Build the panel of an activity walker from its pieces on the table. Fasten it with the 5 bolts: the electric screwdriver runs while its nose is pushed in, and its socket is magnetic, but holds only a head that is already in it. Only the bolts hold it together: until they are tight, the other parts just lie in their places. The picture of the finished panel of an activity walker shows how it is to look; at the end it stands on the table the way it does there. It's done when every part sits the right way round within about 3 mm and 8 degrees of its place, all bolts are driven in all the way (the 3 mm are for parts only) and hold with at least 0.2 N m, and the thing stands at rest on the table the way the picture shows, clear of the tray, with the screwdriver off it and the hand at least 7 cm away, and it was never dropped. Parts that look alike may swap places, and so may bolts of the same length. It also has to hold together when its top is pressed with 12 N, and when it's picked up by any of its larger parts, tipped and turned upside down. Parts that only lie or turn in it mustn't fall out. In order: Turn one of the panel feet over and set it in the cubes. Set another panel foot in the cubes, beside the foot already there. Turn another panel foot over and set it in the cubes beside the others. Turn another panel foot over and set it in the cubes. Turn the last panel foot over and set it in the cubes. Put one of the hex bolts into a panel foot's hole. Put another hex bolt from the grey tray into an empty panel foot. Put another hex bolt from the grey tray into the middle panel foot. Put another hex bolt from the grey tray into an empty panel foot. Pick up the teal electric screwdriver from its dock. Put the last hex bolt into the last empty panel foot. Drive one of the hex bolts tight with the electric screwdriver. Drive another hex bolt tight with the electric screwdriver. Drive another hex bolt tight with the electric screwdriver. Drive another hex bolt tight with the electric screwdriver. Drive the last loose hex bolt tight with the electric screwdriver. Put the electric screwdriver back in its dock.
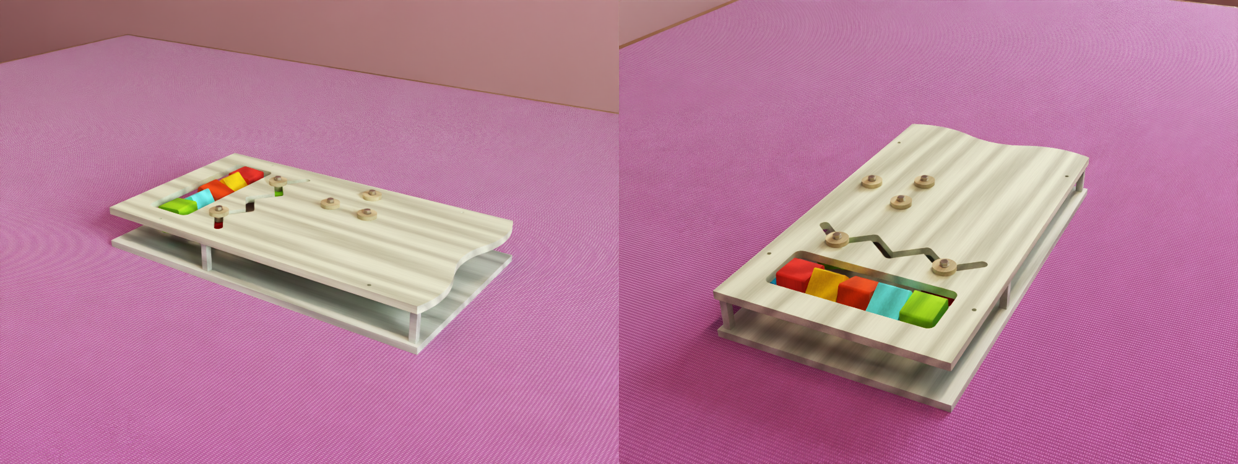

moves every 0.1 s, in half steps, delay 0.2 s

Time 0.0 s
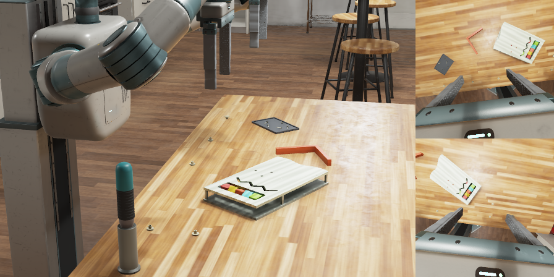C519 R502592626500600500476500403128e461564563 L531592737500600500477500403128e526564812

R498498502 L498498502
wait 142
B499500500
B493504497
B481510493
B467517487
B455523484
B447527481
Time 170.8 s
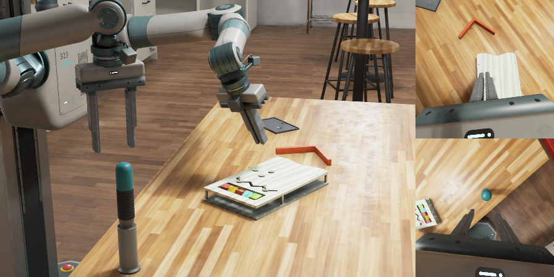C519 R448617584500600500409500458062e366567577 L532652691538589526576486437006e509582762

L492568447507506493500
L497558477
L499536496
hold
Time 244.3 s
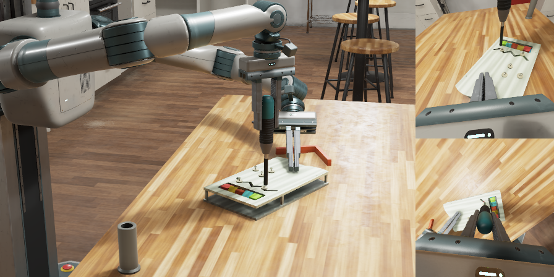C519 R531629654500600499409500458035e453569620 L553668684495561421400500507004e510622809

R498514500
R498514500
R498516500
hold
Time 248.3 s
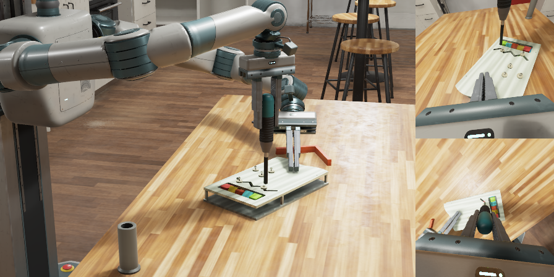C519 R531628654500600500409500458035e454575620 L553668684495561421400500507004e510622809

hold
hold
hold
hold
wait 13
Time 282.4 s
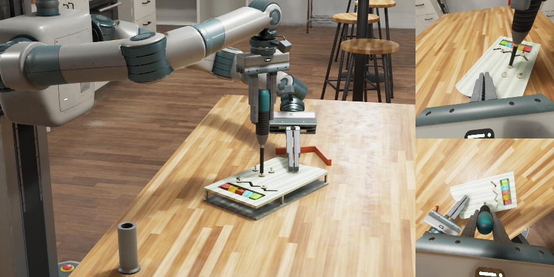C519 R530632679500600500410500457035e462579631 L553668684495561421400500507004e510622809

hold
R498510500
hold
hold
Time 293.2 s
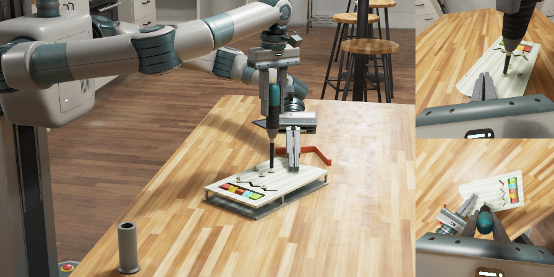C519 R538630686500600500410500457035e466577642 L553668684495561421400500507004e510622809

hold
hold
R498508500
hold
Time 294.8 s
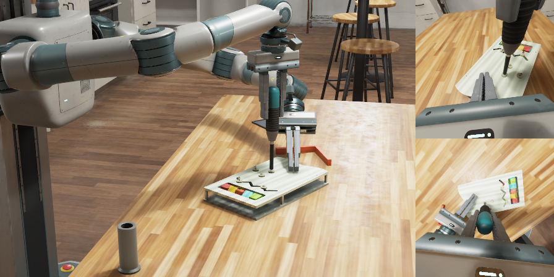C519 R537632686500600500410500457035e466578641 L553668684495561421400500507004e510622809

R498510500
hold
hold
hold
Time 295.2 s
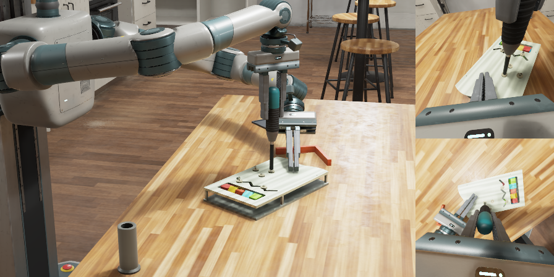C519 R537632686500600500410500457035e466578641 L553668684495561421400500507004e510622809

hold
hold
hold
hold
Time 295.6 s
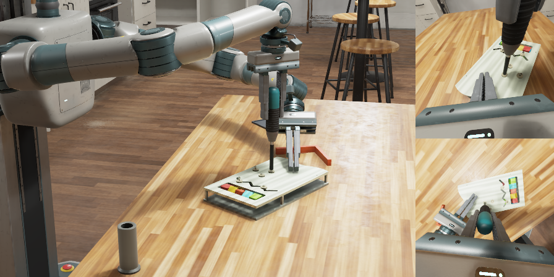C519 R537632686500600500410500457035e466578641 L553668684495561421400500507004e510622809

hold
R498510500
hold
hold
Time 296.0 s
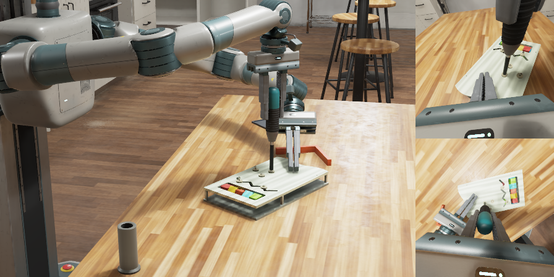C519 R537632686500600500410500457035e466578641 L553668684495561421400500507004e510622809

R498510498
hold
R498512498
hold
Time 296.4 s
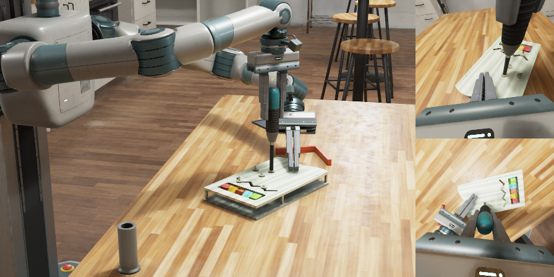C519 R537632686500600500410500457035e466578641 L553668684495561421400500507004e510622809

R498510500
hold
R498510500
hold
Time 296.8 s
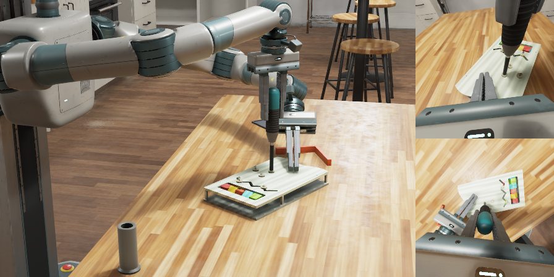C519 R537632686500600500410500457035e466578641 L553668684495561421400500507004e510622809

hold
R498510500
hold
R498510500
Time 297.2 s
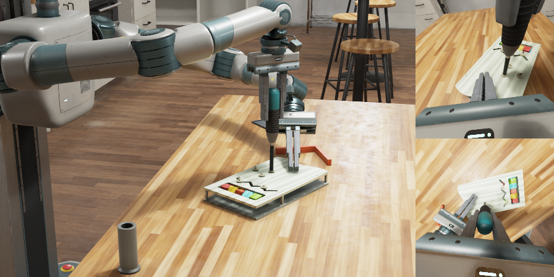C519 R537633686500600500410500457035e466579641 L553668684495561421400500507004e510622809

hold
R498510500
hold
hold
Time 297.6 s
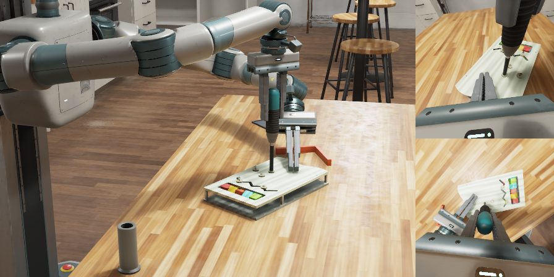C519 R537633686500600500410500457035e466579641 L553668684495561421400500507004e510622809

R498510498
hold
R498512498
hold
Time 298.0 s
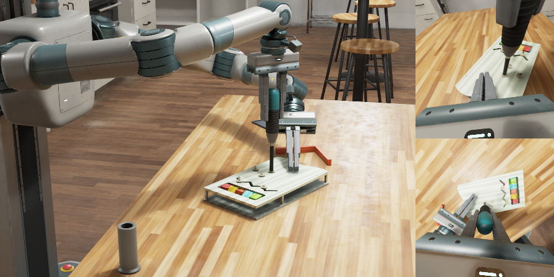C519 R537633686500600500410500456035e466579641 L553668684495561421400500507004e510622809

R498510500
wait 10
R498494500
R498468500
R487454502
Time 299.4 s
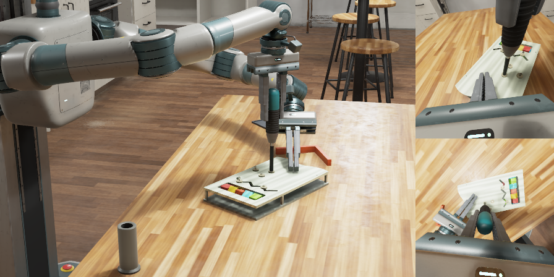C519 R537633686500600500410500457035e466579641 L553668684495561421400500507004e510622809

R474456507
R454468513
R442484517
R443500517
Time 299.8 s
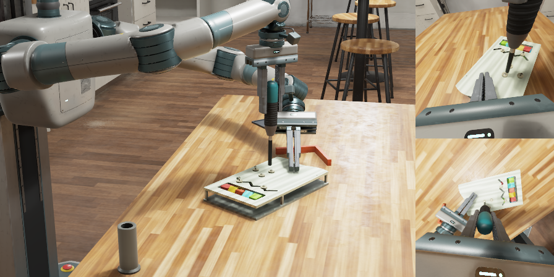C519 R536627686500600500410500457035e466576641 L553668684495561421400500507004e510622809

R459510512
R476514507
hold
hold
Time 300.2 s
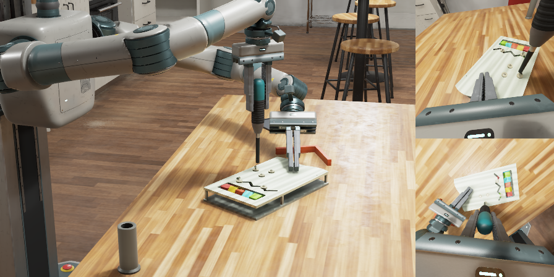C519 R528628689500600500410500457035e463575636 L553668684495561421400500507004e510622809

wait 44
R498498500
R498504500
R498510498
R496514497
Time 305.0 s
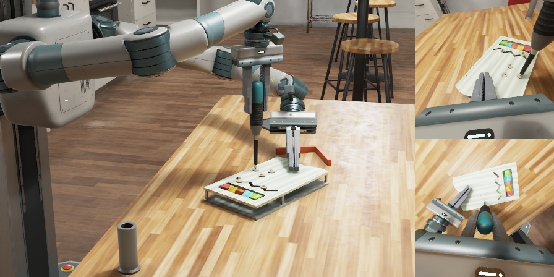C519 R527629689500600500410500457035e463576635 L553668684495561421400500507004e510622809

R496514497
R498516500
R498512500
hold
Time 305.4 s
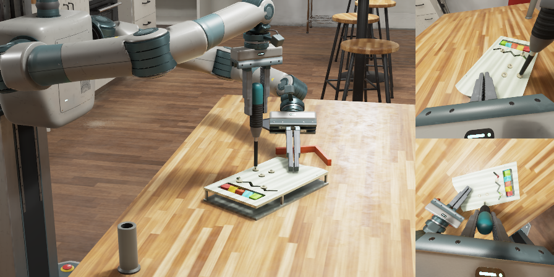C519 R527630689500600500410500457035e463577635 L553668684495561421400500507004e510622809

hold
hold
R498508500
hold
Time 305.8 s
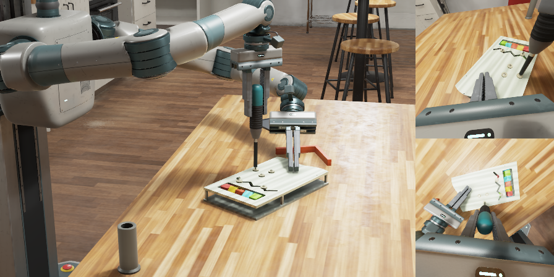C519 R527631689500600499410500457035e463578635 L553668684495561421400500507004e510622809

R498510500
hold
hold
R498508500
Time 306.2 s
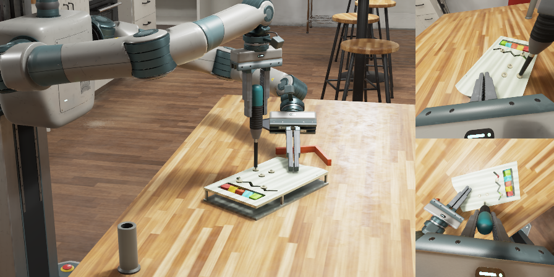C519 R527631689500600500410500457035e463578634 L553668684495561421400500507004e510622809

R498510500
hold
hold
hold
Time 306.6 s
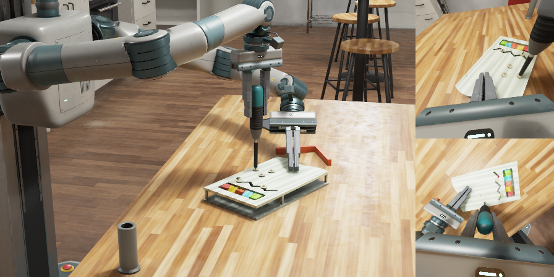C519 R527631689500600500410500457035e463578635 L553668684495561421400500507004e510622809

R498510500
hold
hold
hold
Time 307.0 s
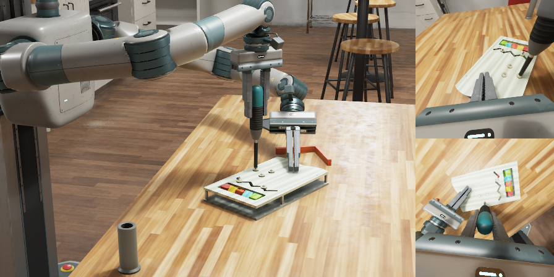C519 R527632689500600500410500457035e463578635 L553668684495561421400500507004e510622809

hold
hold
hold
hold
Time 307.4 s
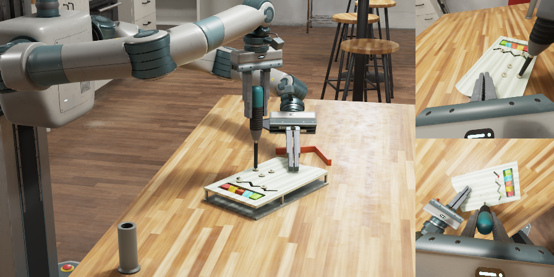C519 R527632689500600500410500457035e464578635 L553668684495561421400500507004e510622809

hold
hold
R498508500e506522501
R498510500
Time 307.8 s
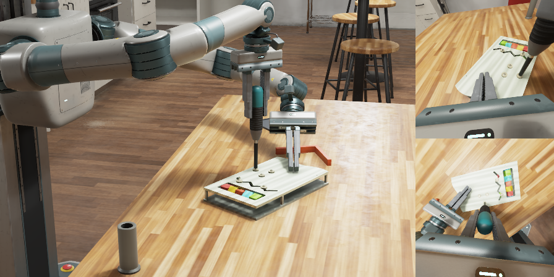C519 R527632689500600500410500457035e464578635 L553668684495561421400500507004e510622809

hold
hold
hold
hold
